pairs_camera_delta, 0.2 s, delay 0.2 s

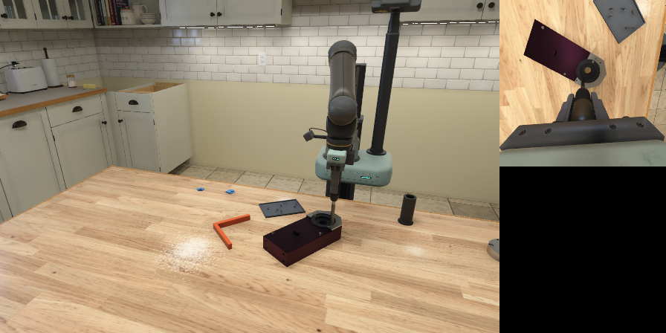R 248 58 964, 1 92 38, 34 -36 87, 30. Base. Camera 608, -2 -92 -38

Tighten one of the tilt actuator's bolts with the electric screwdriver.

position x=+0 y=-1 z=+0 rotation rx=+0.2 ry=+0.0 rz=+0.0 grip=-30 | base forward=+0 left=+0 turn_left=+0.0
